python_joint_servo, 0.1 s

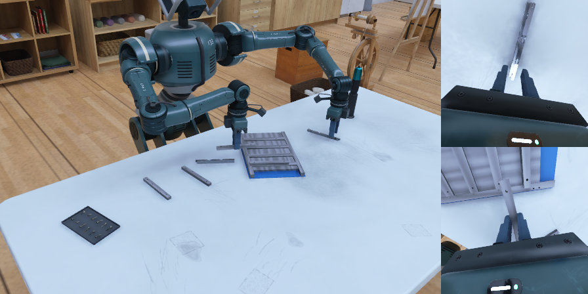R joints 74 20 -79 105 -103 98 20, 395 -23 841, 0 0 -100, 89 -46 0, 14. L joints 101 62 -123 83 -81 68 35, 483 430 790, 0 1 -100, -30 95 1, 29. Torso joints 310. Base. Camera 1356 -873 1575, -67 54 -50, 62 79 3
right.servo_j([1.298, 0.348, -1.386, 1.834, -1.799, 1.719, 0.347])
right.gripper.move(0.014)
left.servo_j([1.770, 1.079, -2.144, 1.445, -1.420, 1.192, 0.617])
left.gripper.move(0.029)
torso.move(0.310)
base.move(0.000, 0.000, 0.000)

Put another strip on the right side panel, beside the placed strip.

right.servo_j([1.313, 0.177, -1.402, 1.642, -1.820, 1.706, 0.371])
right.gripper.move(0.000)
